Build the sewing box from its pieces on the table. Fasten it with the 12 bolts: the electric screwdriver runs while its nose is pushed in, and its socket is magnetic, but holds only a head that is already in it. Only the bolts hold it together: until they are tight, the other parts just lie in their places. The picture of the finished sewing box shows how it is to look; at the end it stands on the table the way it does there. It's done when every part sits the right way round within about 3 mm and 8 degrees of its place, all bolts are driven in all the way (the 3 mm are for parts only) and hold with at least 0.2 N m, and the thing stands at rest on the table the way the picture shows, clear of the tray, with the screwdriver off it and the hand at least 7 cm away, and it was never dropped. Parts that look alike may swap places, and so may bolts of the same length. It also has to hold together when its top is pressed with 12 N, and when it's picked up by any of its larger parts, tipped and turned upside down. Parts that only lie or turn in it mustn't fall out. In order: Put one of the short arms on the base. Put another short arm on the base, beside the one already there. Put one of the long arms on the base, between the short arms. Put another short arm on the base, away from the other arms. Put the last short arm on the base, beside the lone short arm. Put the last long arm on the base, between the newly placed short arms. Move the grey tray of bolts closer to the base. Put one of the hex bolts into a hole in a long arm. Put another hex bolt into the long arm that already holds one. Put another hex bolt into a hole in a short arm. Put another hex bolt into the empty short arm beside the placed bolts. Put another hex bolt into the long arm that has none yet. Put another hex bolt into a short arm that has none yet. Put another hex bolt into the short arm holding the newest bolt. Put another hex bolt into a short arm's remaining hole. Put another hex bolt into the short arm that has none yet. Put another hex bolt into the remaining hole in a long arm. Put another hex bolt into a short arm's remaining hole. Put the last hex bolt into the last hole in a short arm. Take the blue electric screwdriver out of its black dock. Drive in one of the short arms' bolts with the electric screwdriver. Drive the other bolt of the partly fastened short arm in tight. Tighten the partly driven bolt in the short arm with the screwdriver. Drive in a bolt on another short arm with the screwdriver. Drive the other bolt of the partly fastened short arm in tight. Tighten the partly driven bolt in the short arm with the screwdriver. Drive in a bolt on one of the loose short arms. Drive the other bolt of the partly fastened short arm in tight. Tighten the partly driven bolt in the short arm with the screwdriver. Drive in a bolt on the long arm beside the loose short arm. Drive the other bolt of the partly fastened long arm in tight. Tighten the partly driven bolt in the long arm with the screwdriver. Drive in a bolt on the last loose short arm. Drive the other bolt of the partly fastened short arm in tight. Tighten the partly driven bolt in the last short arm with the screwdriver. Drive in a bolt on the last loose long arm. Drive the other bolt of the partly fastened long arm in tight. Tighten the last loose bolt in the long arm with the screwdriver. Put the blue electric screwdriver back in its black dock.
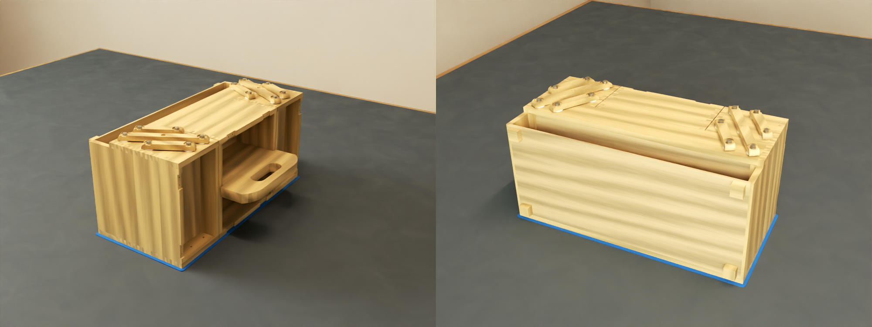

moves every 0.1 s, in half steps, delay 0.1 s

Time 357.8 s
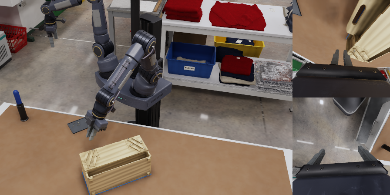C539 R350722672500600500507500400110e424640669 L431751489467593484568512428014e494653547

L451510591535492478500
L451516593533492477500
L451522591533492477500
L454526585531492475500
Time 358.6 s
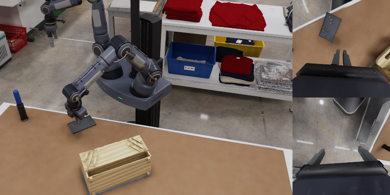C539 R350722673500600500507500400110e424640669 L411761526502596528582515444010e465666548

L461552578529492473500
L462558572529492473500
L468562563529492475500
L475566560527492474500
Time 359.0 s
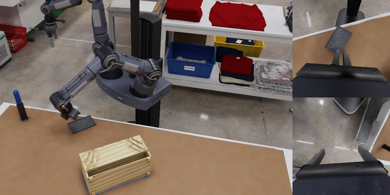C539 R349722673500600500507500400110e424639669 L403772542518586548587509451010e449683547

L480566551525494476500
L487560536520496479500
L492550523515496486500
L496536511507498493500
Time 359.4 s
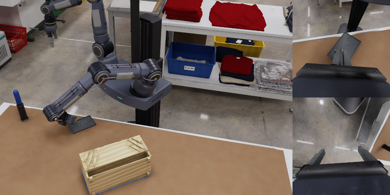C539 R349722673500600500507500400110e424639669 L399784551529574561590502455010e442700546

L499520504
L500508502
L500502500
hold
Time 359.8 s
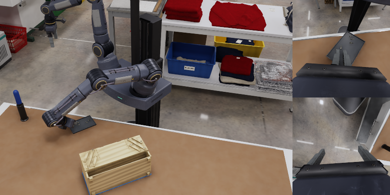C539 R350722673500600500507500400110e424639669 L398790553531570564590500456010e440707546

hold
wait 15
L504500503
L503504505
L503510505502500500500
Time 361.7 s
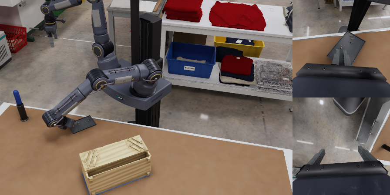C539 R350722673500600500507500400110e424639669 L398790553531571564590500456010e440707546

L505516507
L505514505
L505510505
L505508505
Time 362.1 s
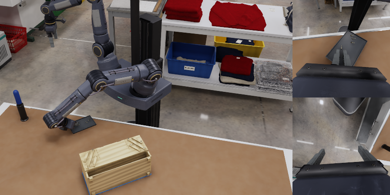C539 R349722673500600500507500400110e424639669 L399793554531570564590501456010e439709546

L506506509
L508502512
L510498514
L510500514
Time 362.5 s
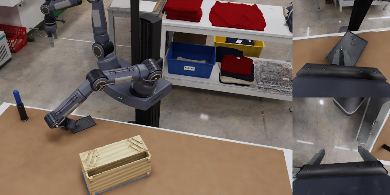C539 R350722673500600500507500400110e424639669 L400794556531570564590501456010e439707546

L510500514
L510502512
L508504512
L506504509
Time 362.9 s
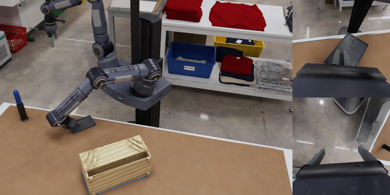C539 R350722673500600500507500400110e424639669 L401794558531570564590501456010e440705547

L507504505
hold
hold
L504504503500500500490
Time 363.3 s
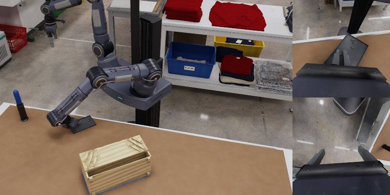C539 R349722673500600500507500400110e424639669 L401794559531570564590501456010e440705547

hold
hold
L504504501
L504504501
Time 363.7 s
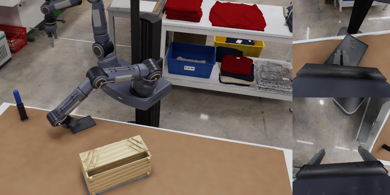C539 R350722673500600500507500400110e424639669 L401794559531570564590501456005e440705547

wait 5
L504504501500500500514
L504504501500500500505
hold
hold
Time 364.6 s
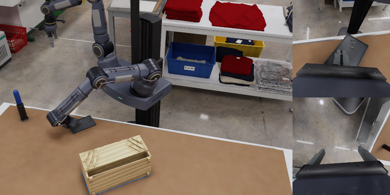C539 R350722673500600500507500400110e424639669 L401794559531570565590501456010e440705547

hold
hold
hold
hold
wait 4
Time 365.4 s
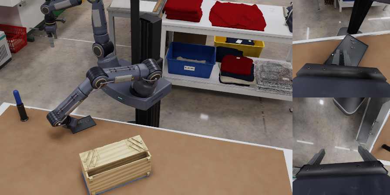C539 R350722673500600500507500400110e424639669 L402794559531570565590500456010e440705547

L502500500
L502498500
L502492498
L501488496
L496484487498500500500
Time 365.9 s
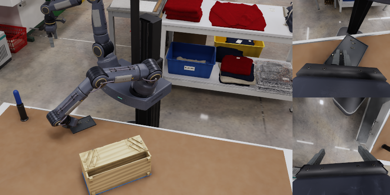C539 R349722673500600500507500400110e424639669 L401793559531570565590500456010e440704547

L491486480
L490488476
L492490476
L495494483
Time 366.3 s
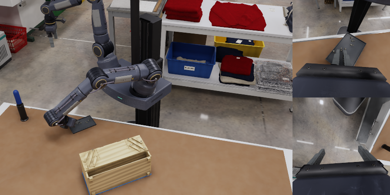C539 R349722673500600500507500400110e424639669 L399791554531570564590500456010e440707546

L498496491
hold
L500498498
hold
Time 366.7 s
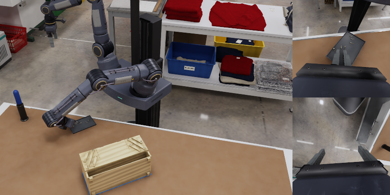C539 R350722673500600500507500400110e424639669 L398790553531570564590500456010e440708546

hold
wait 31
L502496500500502502500
L504492503499506504500
L504484503497512506500
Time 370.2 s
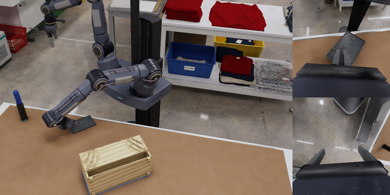C539 R349722673500600500507500400110e424639669 L398790553531570564589500455010e440707546

L506478501493522507500
L508474503490534512500
L511472508487546514500
L512472510487554514500
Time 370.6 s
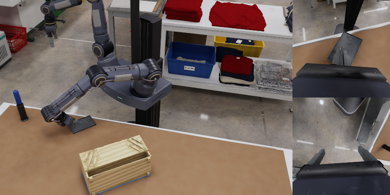C539 R349722673500600500507500400110e424639669 L399786554537576553579504439010e439699551

L514478513488560512500
L516484515488562508500
L517488517489560504500
L517492519492562499500
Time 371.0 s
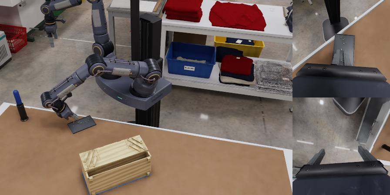C539 R350722673500600500507500400110e424639669 L402782556549583527546502411010e437690562

L516498521495562495500
L516504521496560491500
L515508519496560487500e479506559
L513514517499560482500
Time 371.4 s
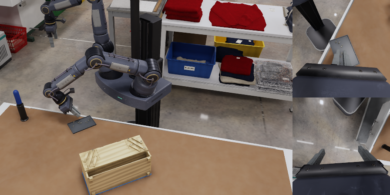C539 R350722673500600500507500400110e424639669 L405782561558581499502498400010e434689573

L512520512500554480500
L511524508499546482500
L508526503501534486500
L504522501500518490500
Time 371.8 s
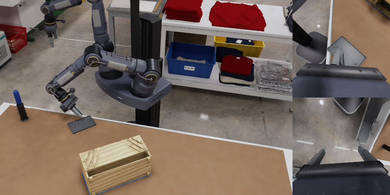C539 R349722673500600500507500400110e424639669 L407787563564573476465500406010e430695581

L502518498499510494500
L502510498
L502504500
hold
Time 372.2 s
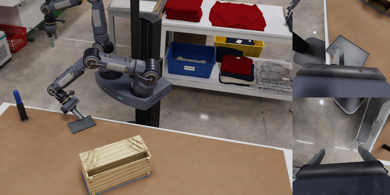C539 R349722673500600500507500400110e424639669 L407790563565570472459501409010e428698582

L502500500
hold
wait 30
L506500499
L511502496
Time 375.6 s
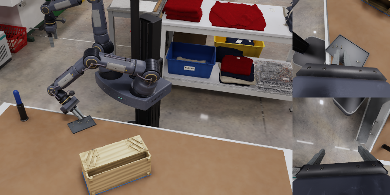C539 R349722673500600500507500400110e424639669 L407791563565570472459501409010e428698582

L518504491
L525506488500502502500
L526506489
L524506490
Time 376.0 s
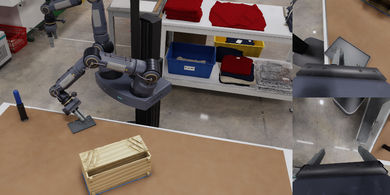C539 R350722673500600500507500400110e424639669 L412792560564571471458501409010e430695581

L515508495
L509510498500502500500
L506510499
L506508499
